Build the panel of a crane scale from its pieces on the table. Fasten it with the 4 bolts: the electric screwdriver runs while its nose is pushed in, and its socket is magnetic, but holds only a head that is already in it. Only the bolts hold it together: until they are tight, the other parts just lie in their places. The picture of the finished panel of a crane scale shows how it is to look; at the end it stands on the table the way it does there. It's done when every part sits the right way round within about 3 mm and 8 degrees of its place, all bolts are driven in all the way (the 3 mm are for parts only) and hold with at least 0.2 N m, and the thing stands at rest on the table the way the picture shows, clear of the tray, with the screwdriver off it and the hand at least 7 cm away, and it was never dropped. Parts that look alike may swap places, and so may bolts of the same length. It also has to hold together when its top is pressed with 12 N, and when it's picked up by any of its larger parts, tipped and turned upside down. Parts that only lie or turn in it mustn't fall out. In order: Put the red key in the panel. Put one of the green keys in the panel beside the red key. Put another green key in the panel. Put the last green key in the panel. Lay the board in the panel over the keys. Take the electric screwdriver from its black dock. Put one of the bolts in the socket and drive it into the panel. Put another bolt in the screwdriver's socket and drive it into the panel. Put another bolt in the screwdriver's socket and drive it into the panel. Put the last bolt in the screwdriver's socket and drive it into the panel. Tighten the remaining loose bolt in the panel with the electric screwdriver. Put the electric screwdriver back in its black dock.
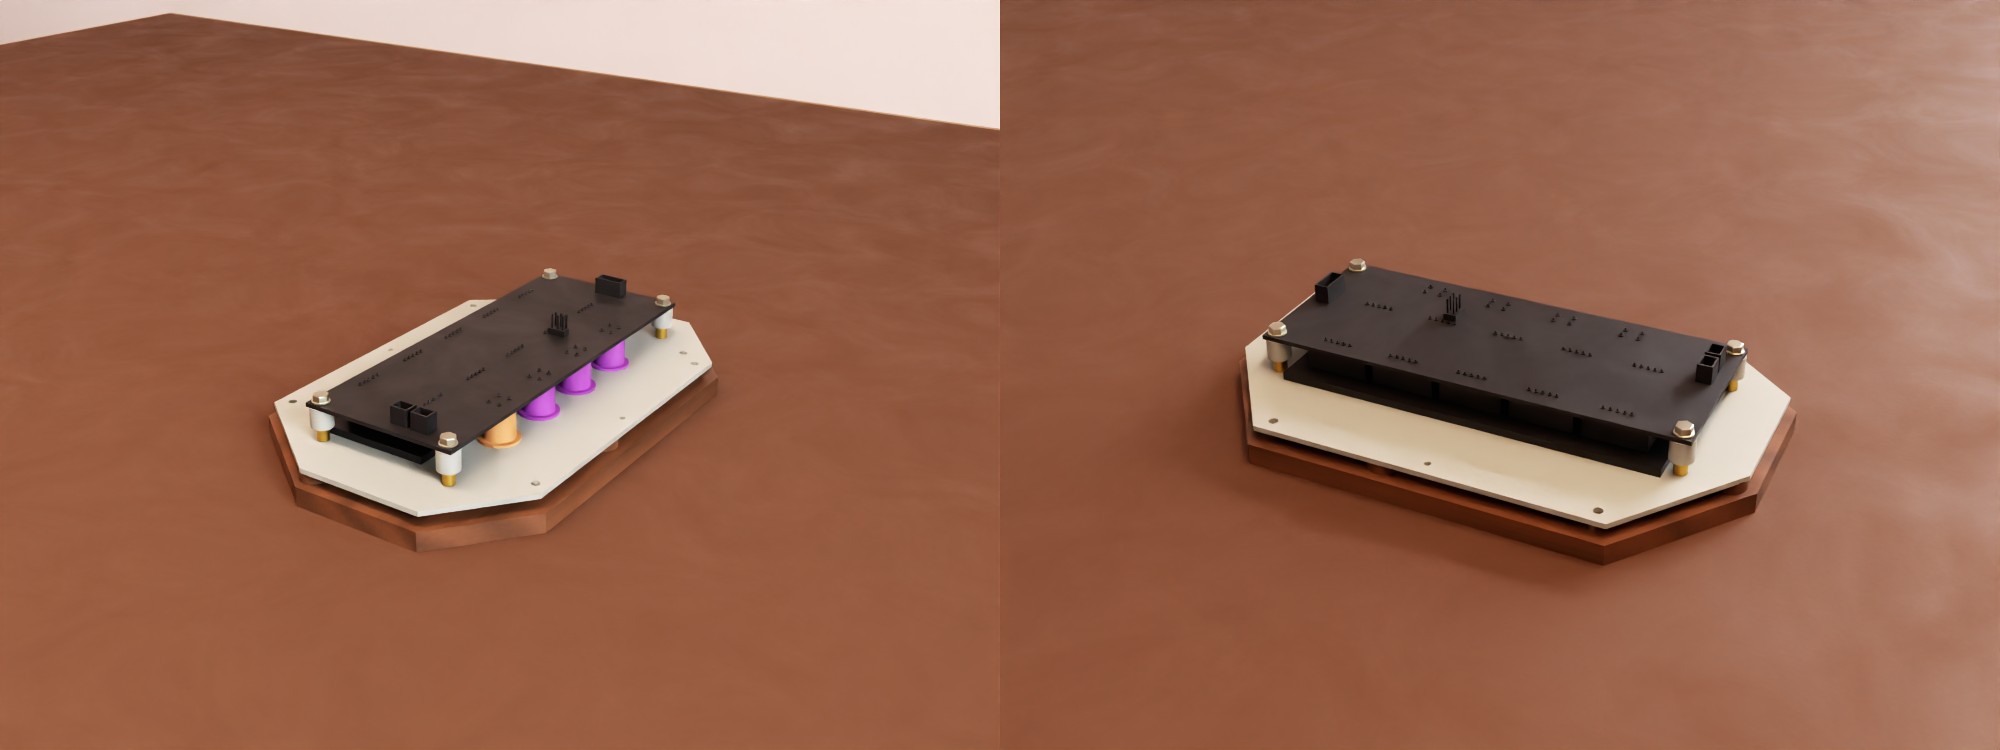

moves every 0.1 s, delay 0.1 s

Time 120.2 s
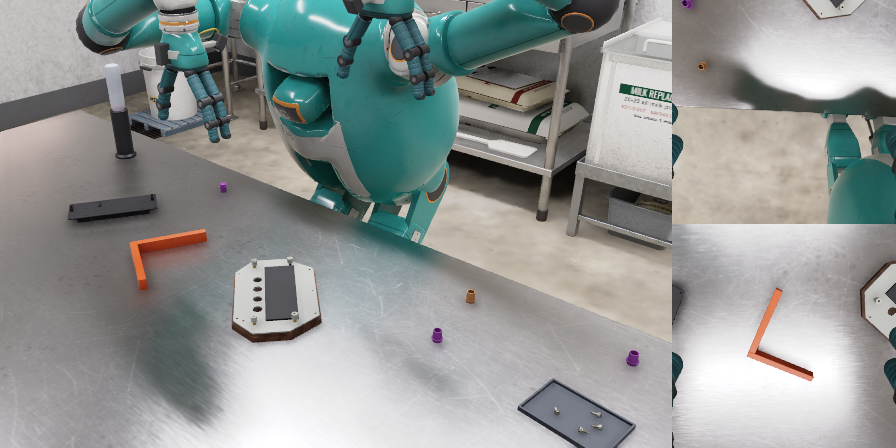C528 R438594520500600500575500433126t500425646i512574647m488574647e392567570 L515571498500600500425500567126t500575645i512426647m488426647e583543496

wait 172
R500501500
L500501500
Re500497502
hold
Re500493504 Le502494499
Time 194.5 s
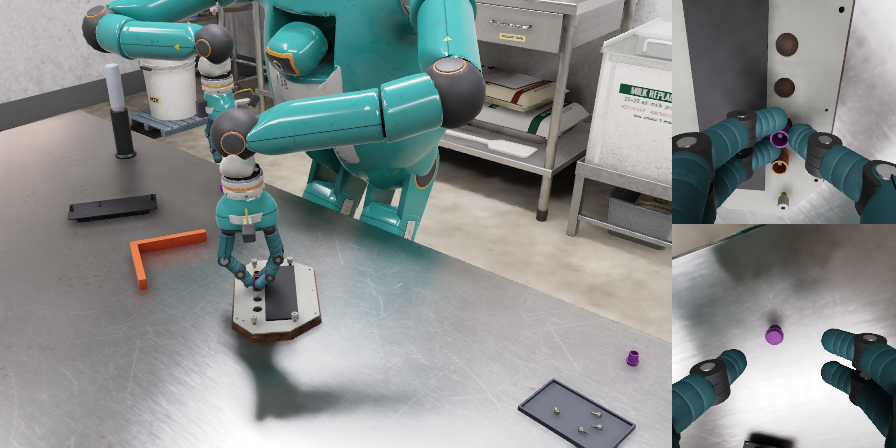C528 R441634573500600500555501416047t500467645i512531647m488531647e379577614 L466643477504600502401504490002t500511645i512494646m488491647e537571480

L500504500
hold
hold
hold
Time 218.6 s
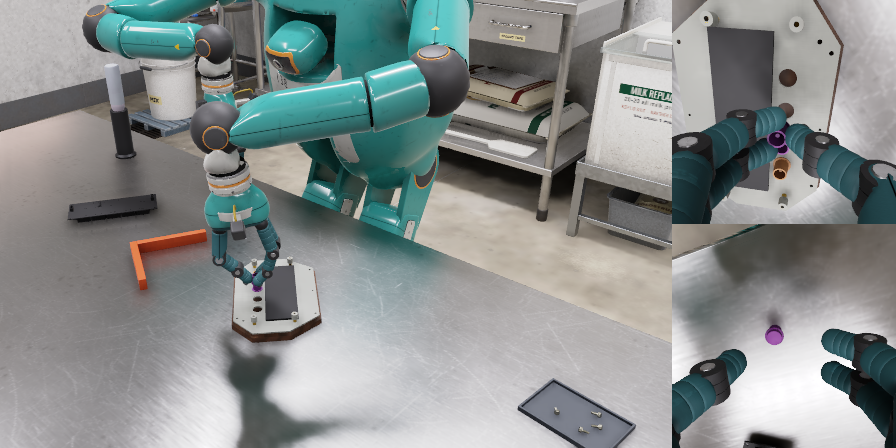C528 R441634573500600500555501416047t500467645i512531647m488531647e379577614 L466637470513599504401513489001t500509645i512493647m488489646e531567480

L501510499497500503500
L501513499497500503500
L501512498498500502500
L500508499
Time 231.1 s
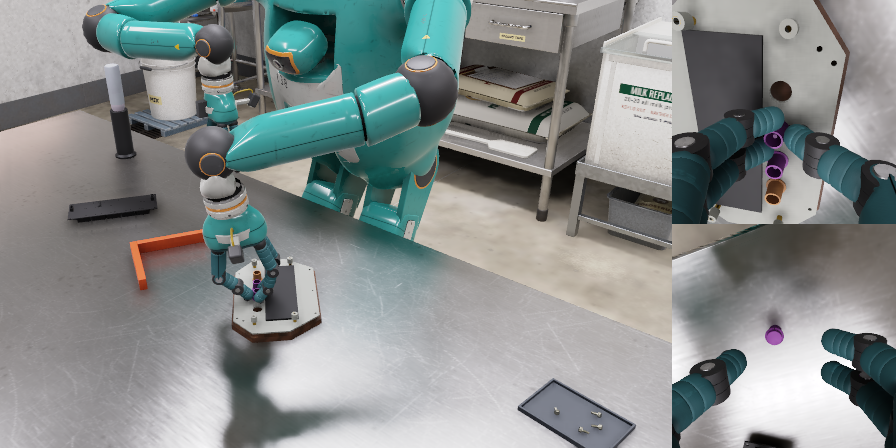C528 R441634573500600501555501416047t500467645i512531647m488531647e379577614 L466644470515598509402516490004t500509644i512491647m488485647e528571481

L500501500t500504501i500498500
Lt500505502i500498500m500499500
L500500500t500510502i500494500m500497500
L500499500t500511502m500499500
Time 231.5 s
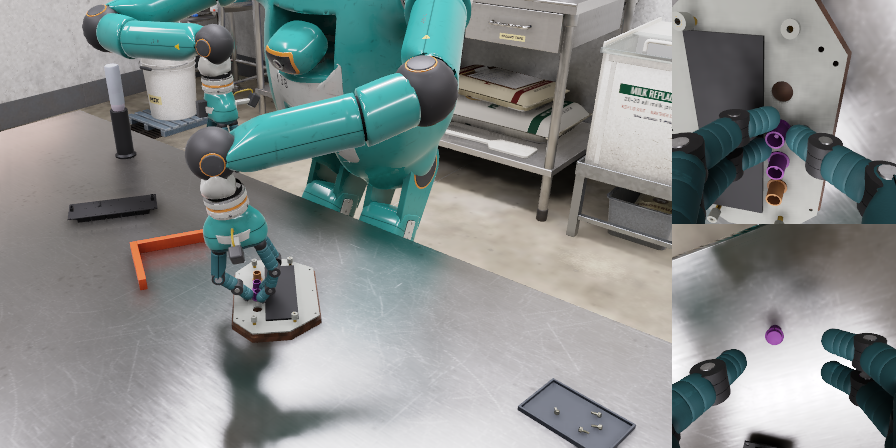C528 R441634573500600500555501416047t500467645i512531647m488531647e379577614 L466644470516598509402517490008t500511644i512488647m488484647e528571481

L500499500t500512502
Lt500509502
hold
hold
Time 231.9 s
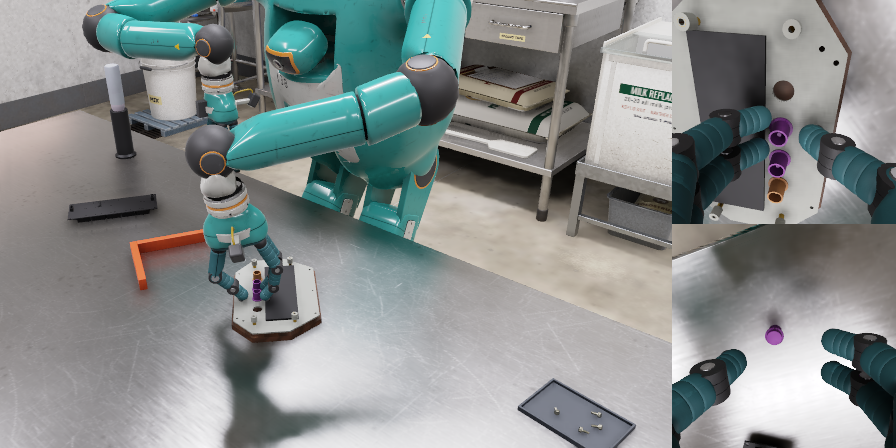C528 R441634573500600500555501416047t500467645i512531647m488531647e379577614 L466643470515598509402516490019t500519646i512484647m488483647e528571481

hold
hold
Lt500504501
hold
Lt500503502
hold
hold
Lt500502501
hold
hold
hold
Lt500502501
Lt500501500
hold
hold
hold
hold
Lt500500501
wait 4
Lt500500499
hold
hold
hold
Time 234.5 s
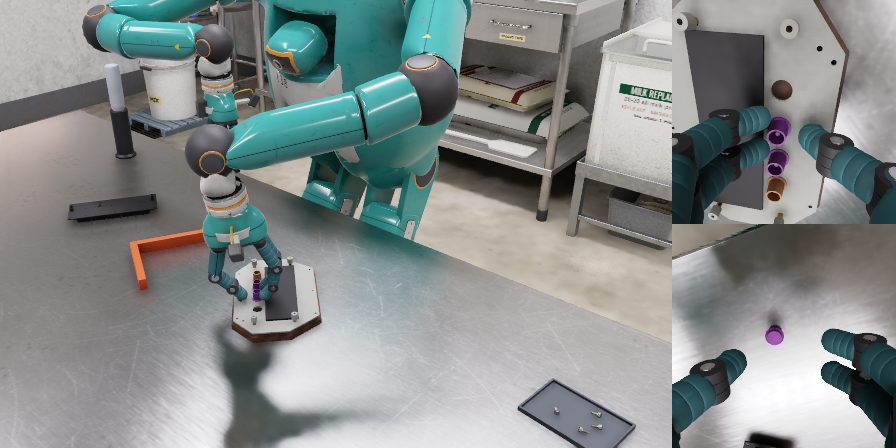C528 R441634573500600500555501416047t500467645i512531647m488531647e379577614 L466643470515598509402516490017t500518645i512484647m488483647e528571481

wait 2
L500500500t500500501
L500494500500500501500
L501486500t500504501i500496500m500496500
L509476499498500502500i500495500m500495500
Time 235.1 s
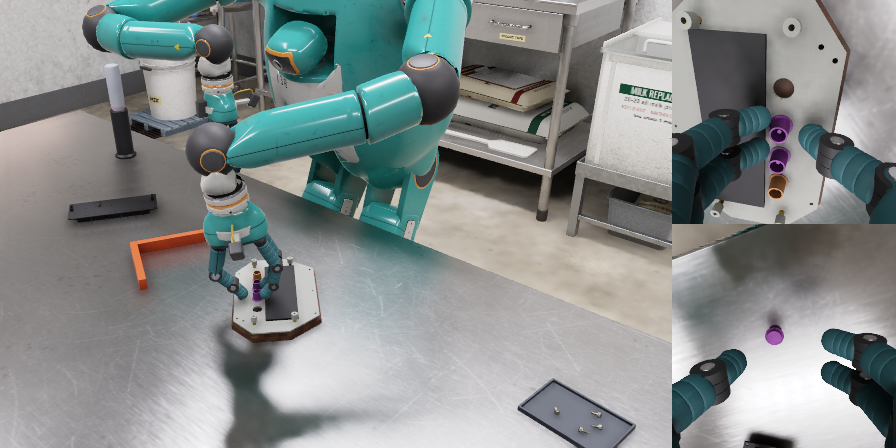C528 R441634573500600501555501416047t500467645i512531647m488531647e379577614 L466640470515599509402515490019t500519646i512483647m488483647e529569481

L519471499497501504500t500502500i500497500m500497500
L534476496498500505500t500509499i500491500m500491500
L546486494498500504500t500502499i500498500m500498500
L550490494498500504500t500509500i500491500m500491500
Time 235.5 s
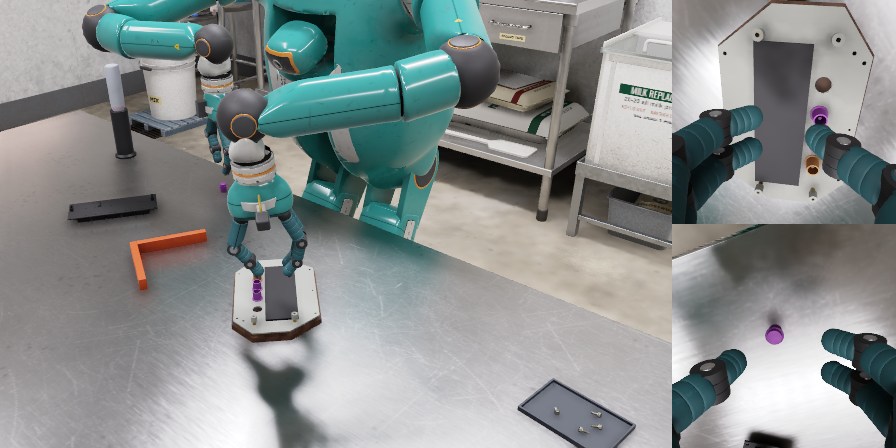C528 R441634573500600500555501416047t500467645i512531647m488531647e379577614 L482630468508600504401508490032t500525645i512476647m488476647e547562479

L550489494498500504500t500502500i500497500m500497500
L550490494498500503500t500511500i500489500m500489500
L549493495498500503500t500502500i500498500m500498500e547474514
L546497495499501503500t500510500i500491500m500491500
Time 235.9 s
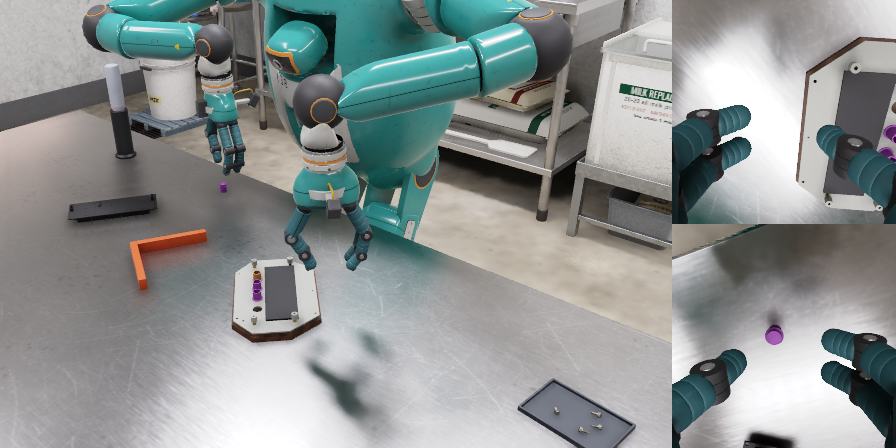C528 R441634573500600500555501416047t500467645i512531647m488531647e379577614 L501627465503600501401503490047t500533646i512469647m488469647e570552483

L544501493499500502500t500503500i500497500m500497500
L541506493499500501500t500511500i500489500m500489500
L537510495t500516500i500483500m500483500
L529510497t500518500i500482500m500482500
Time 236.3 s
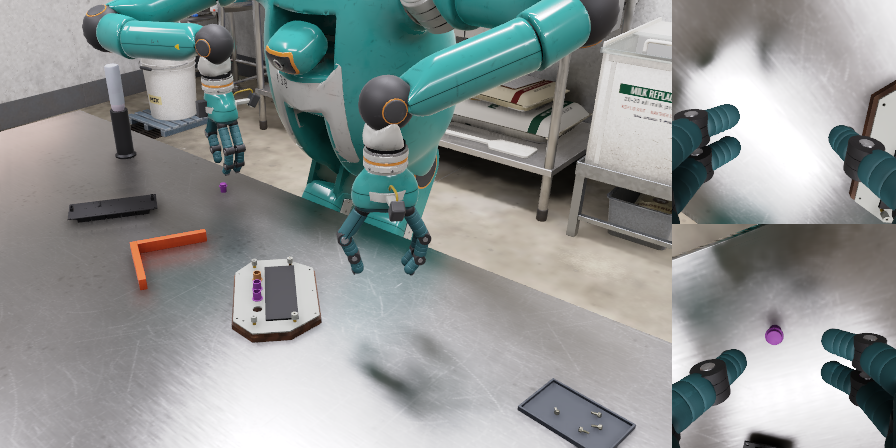C528 R441634573500600500555501416047t500467645i512531647m488531647e379577614 L520630462501600499400501490074t500546646i512455647m488455647e583544490

L520507498m500487499
L510503499
hold
hold
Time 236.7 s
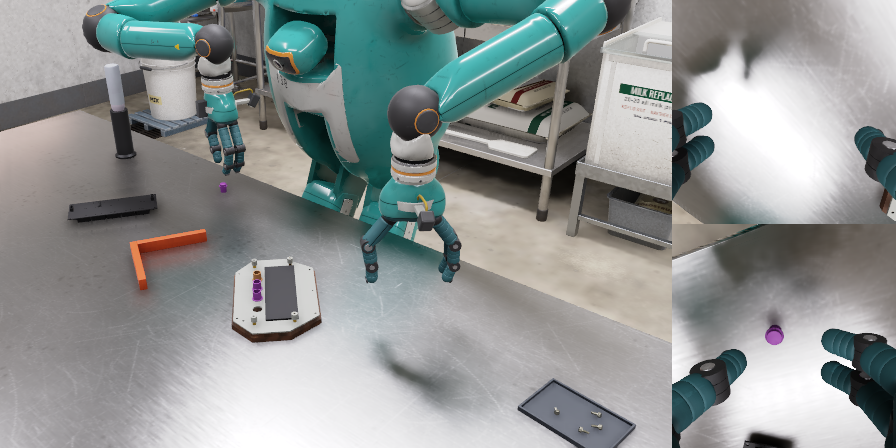C528 R441634573500600500555501416047t500467645i512531647m488531647e379577614 L524631462501600500400501490092t500555646i512447647m488446646e585542492

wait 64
R500501500
R499506500t500501500
R498513500t500500501
R498519500t500504500i500497500m500497500
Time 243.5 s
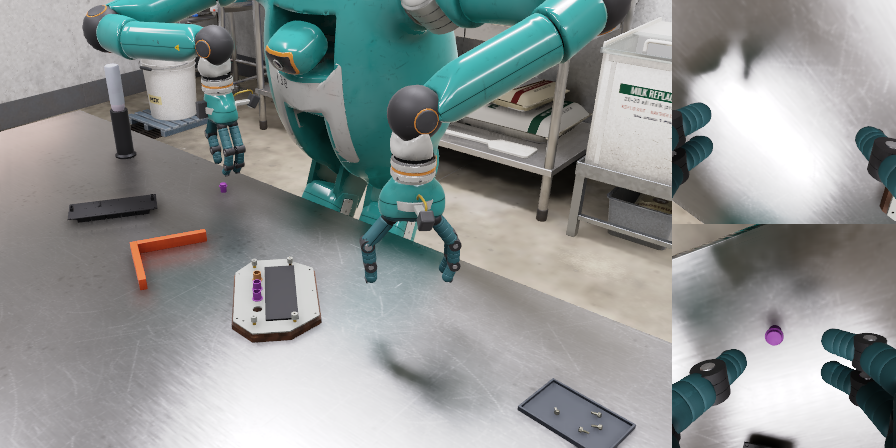C528 R441636573500600500555501417047t500468645i512531647m488531647e379578615 L524631462501600500400501490092t500555646i512447647m488446646e585543492

R498522500t500508498i500493499m500493499
R498521500t500501500i500499500m500499500
R498518499
R500512497
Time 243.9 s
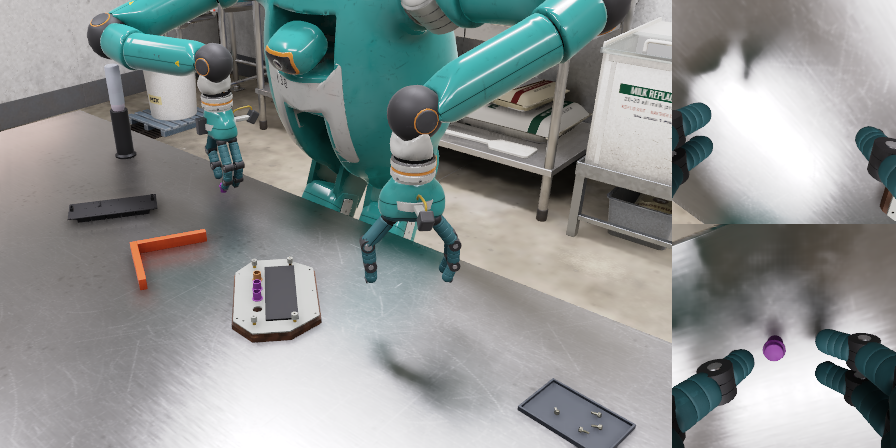C528 R440645573500600501555501416039t500472645i512528646m488528646e380583617 L524631462501600500400501490092t500555646i512447647m488446646e585543492

R503505495t500498500
R504500493
R503497493
R504496493
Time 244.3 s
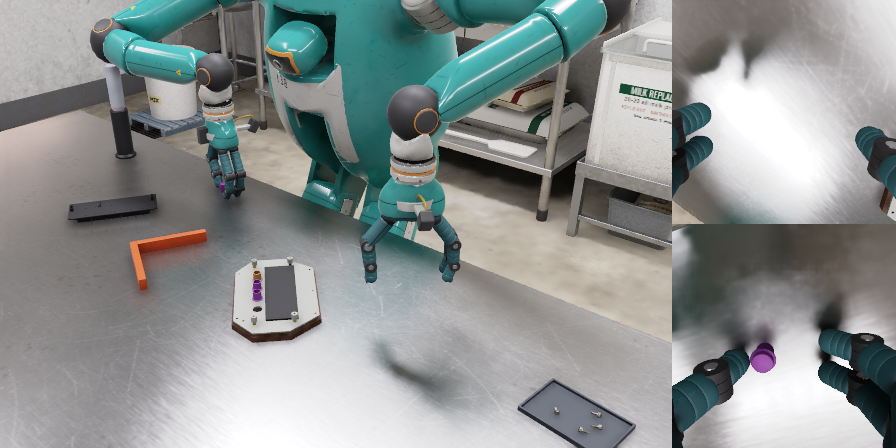C528 R441647571500600501555501417044t500469645i512530646m488530646e382584615 L524631462501600500400501490092t500555646i512447647m488446646e585543492

R504496493
R503496496
R501496499
hold
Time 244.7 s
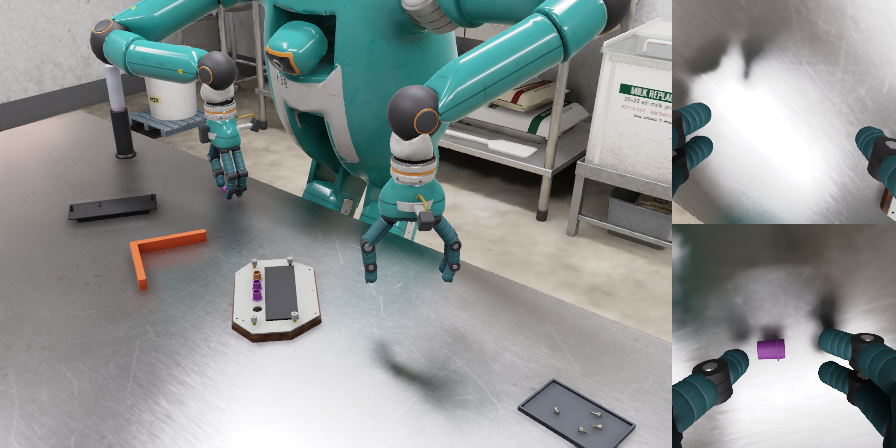C528 R442645568500600501555501416044t500469645i512530646m488530646e382584612 L524631462501600500400501490092t500555646i512447647m488446646e585543492

hold
hold
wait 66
R500501501
R500505502500499500500
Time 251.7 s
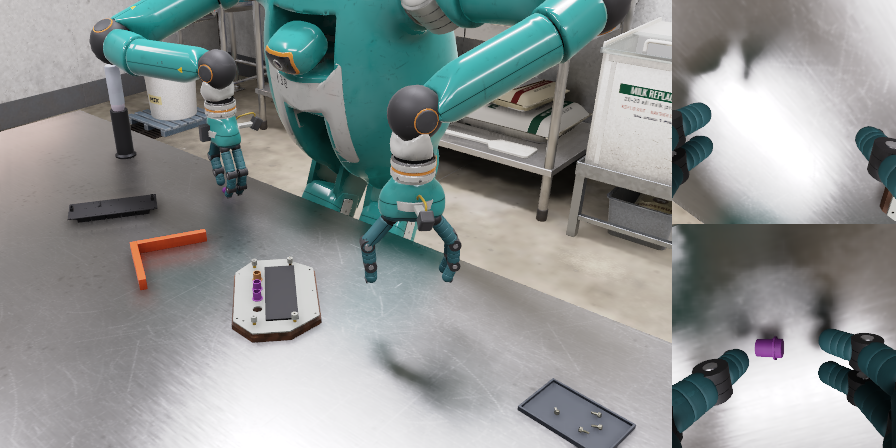C528 R442645569500600500555501417044t500469645i512530646m488530646e382583612 L524631462501600500400501490092t500555646i512447647m488446646e585543492

R501508502500498499500
R502507498
R503503495
R503500495
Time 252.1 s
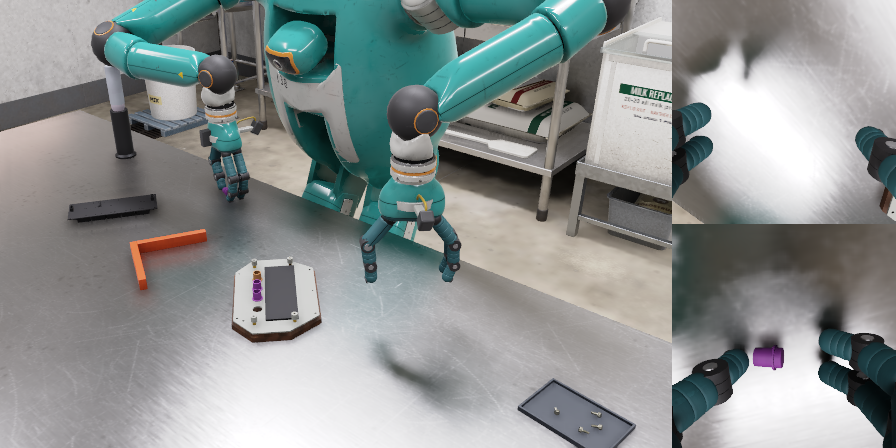C528 R443647568501600501557500417044t500469645i512530646m488530646e383585612 L524631462501600500400501490092t500555646i512447647m488446646e585543492

R503497495
R503496495
R503496495
R503496496
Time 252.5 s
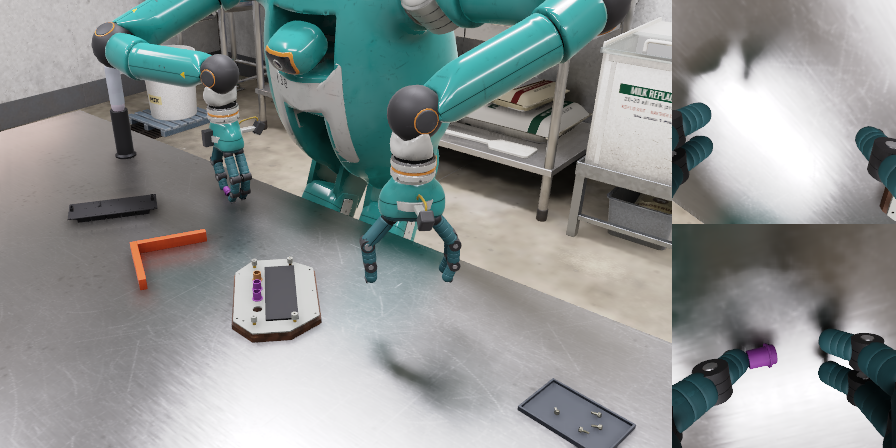C528 R445646566500600500556500417044t500469645i512530646m488530646e384585610 L524631462501600500400501490092t500555646i512447647m488446646e585543492

R503496496
R503496496
R503497496
R503498496
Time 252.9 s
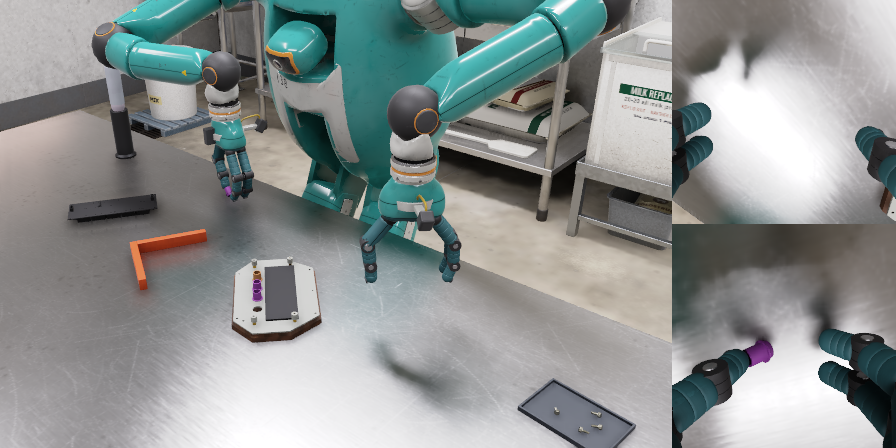C528 R446644564500600500556500417044t500469645i512530646m488530646e385584608 L524631462501600500400501490092t500555646i512447647m488446646e585543492

R503498495
R503498495
R503498496
R504495496
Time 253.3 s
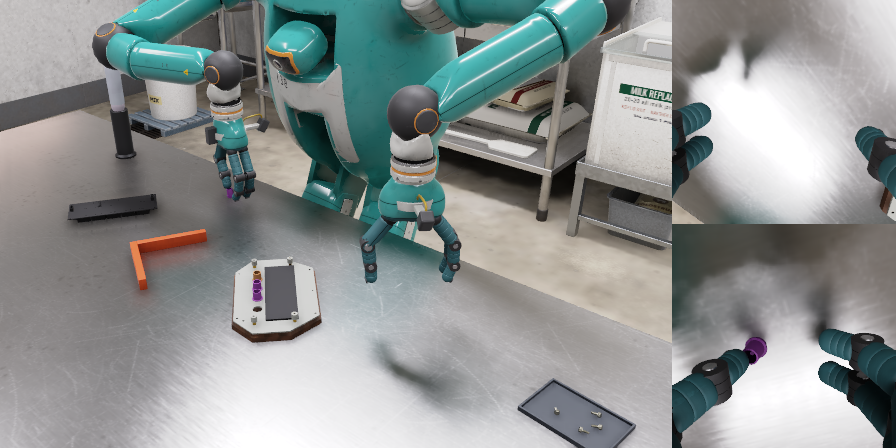C528 R447644562500600501556500417044t500469645i512530646m488530646e386584605 L524631462501600500400501490092t500555646i512447647m488446646e585543492

R502493498
R496494506
R491496513
R491498514 L500500500
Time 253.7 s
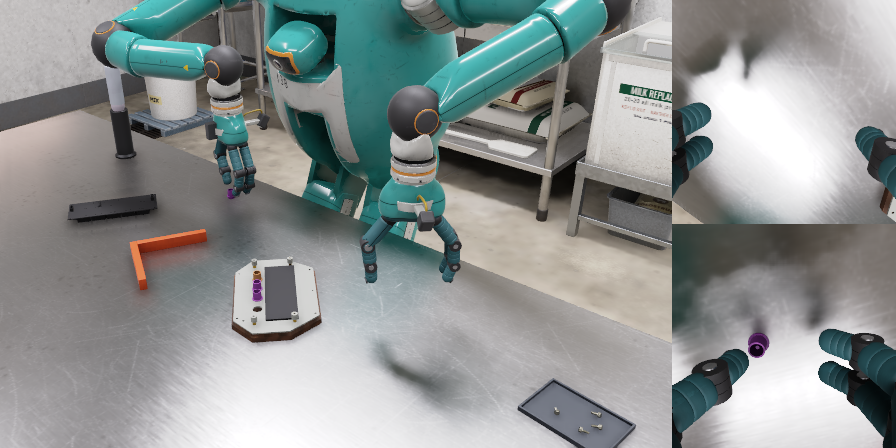C528 R445641565500600500556500417044t500469645i512530646m488530646e384583607 L524631462501600500400501490092t500555646i512447647m488446646e585543492

R493499511
R496500506
hold
hold
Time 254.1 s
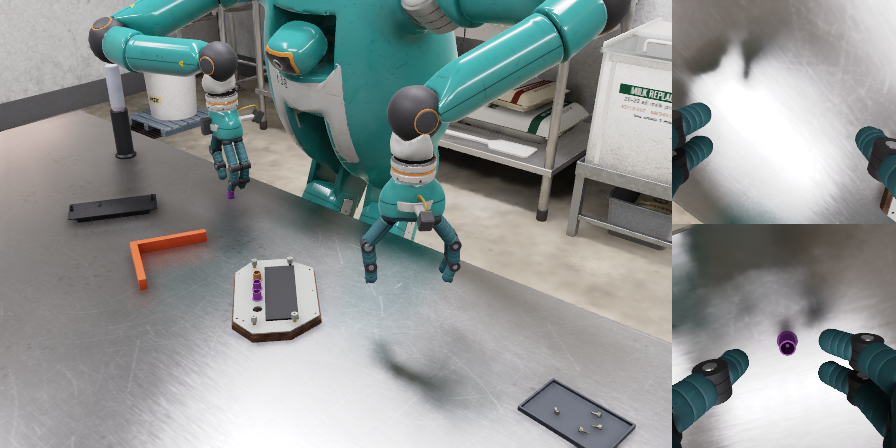C528 R444641567500600500556500417044t500469645i512530646m488530646e382582610 L524631462501600500400501490092t500555646i512447647m488446646e585543492

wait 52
Rt500501500i500499500m500499500
R499501500499500500500t500505500i500495500m500495500
R499502500497500499500
R499505500497500498500t500505500i500495500m500495500
R500508500t500505500i500495500m500495500
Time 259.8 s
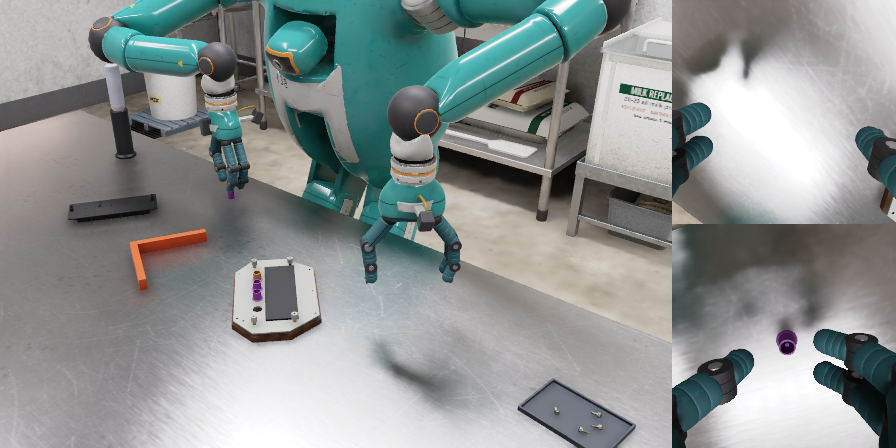C528 R444642567502600497556497418035t500473645i512525646m488525646e382583613 L524631462501600500400501490092t500555646i512447647m488446646e585543492

R500511500t500505500i500495500m500495500
R500511500t500502500i500498500m500498500
R500508500t500508498i500494499m500494499
Rt500513495i500490497m500490497
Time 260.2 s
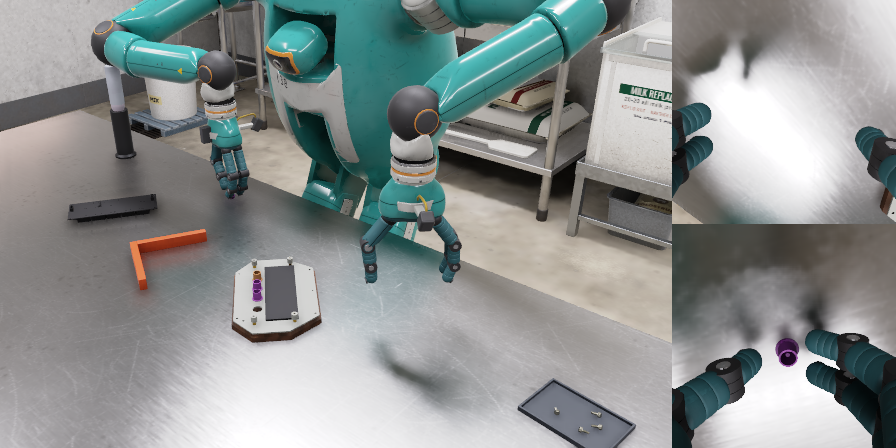C528 R443646567502600497556497417025t500478645i512521646m488521646e382585614 L524631462501600500400501490092t500555646i512447647m488446646e585543492

Rt500515495i500488497m500488497
R500500500t500495502i500503501m500503501
hold
Rt500495504i500501502m500502502
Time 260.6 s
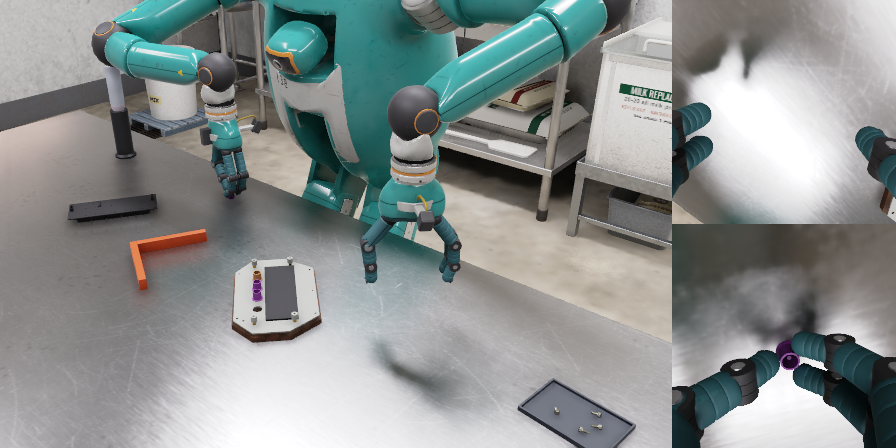C528 R444646567502600497556497418017t500482644i512517646m488517646e382585614 L524631462501600500400501490092t500555646i512447647m488446646e585543492

Rt500502501m500497501
hold
Rt500505500i500495500m500495500
Rt500505500i500495500m500495500
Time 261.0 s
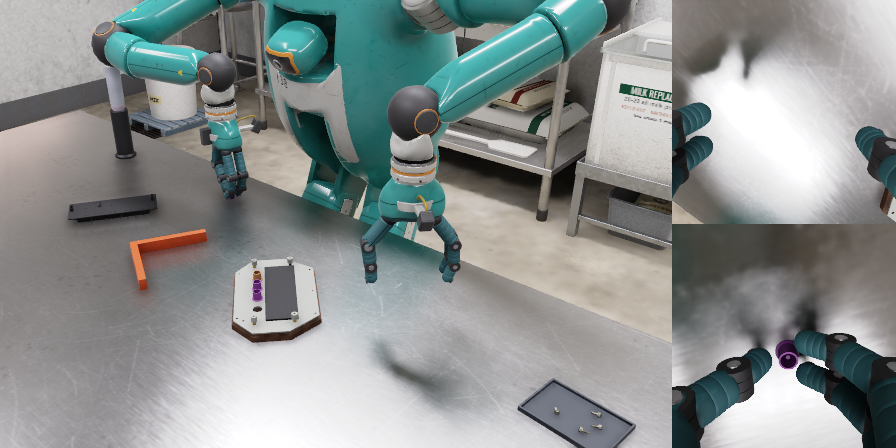C528 R444646567502600497556497417012t500485645i512514646m488514647e382585614 L524631462501600500400501490092t500555646i512447647m488446646e585543492

Rt500505500i500495500m500495500
Rt500505500i500495500m500495500
Rt500505500i500495500m500495500
Rt500499500i500500499m500495500
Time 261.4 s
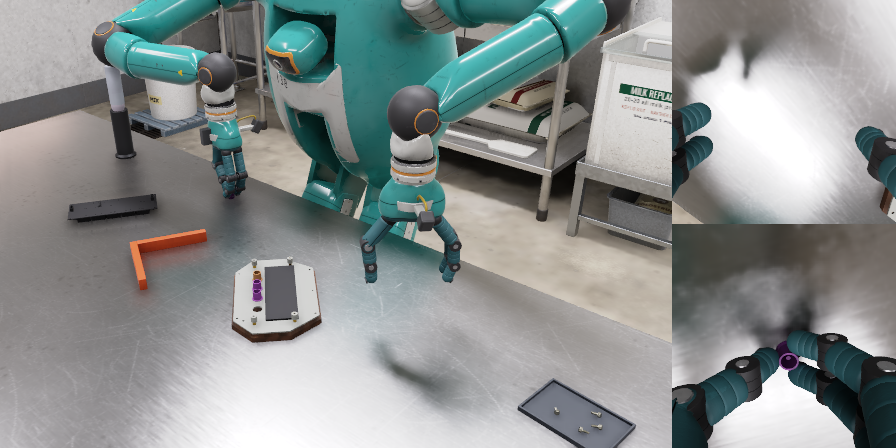C528 R444646567502600497556497417003t500489646i512510647m488509647e382585614 L524631462501600500400501490092t500555646i512447647m488446646e585543492

Rt500503499i500498499m500498499
Rt500505497i500497498m500498498
hold
Rt500505498i500496499m500497499
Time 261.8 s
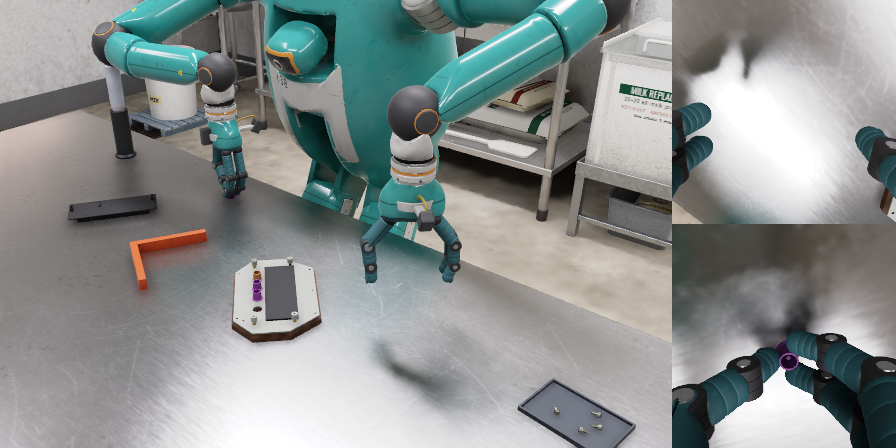C528 R443646567502600497556497417001t500490645i512510647m488508646e382585614 L524631462501600500400501490092t500555646i512447647m488446646e585543492

hold
hold
hold
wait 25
R500498500500499500500
